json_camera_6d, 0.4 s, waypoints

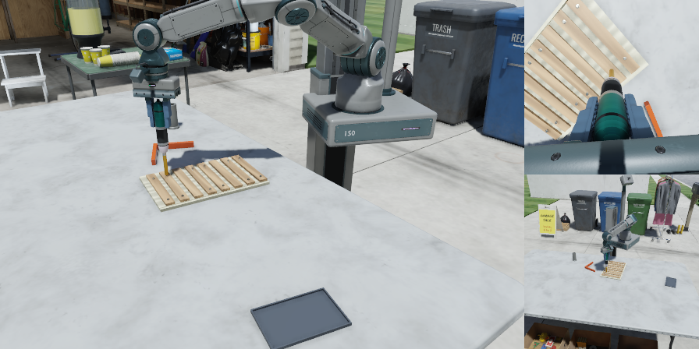R -269 -138 1137, 0 90 45, -99 -7 15, 30. Base. Camera 556, 0 -90 -44
{"arm": {"position": [-0.269, -0.138, 1.137], "rotation": [-0.166, 0.440, -0.883, -0.986, -0.071, 0.150], "gripper": 0.030}, "base": [0.000, 0.000, 0.000]}

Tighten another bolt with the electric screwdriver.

{"arm": {"position": [-0.269, -0.135, 1.139], "rotation": [-0.167, 0.440, -0.882, -0.986, -0.071, 0.152], "gripper": 0.000}, "base": [0.000, 0.000, 0.000]}
